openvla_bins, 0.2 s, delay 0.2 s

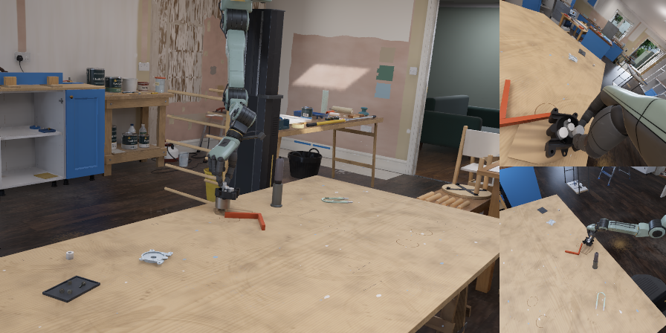R -98 55 2004, -7 97 21, -64 12 -76, 6, tips 19 37 148, 21 71 150, 8 54 76, -13 52 68. Base. Camera 615, 7 -97 -22

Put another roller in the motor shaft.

128 129 128 128 128 128 0 128 128 128 128 128 128 128 128 128 128 128 128 128 128 128
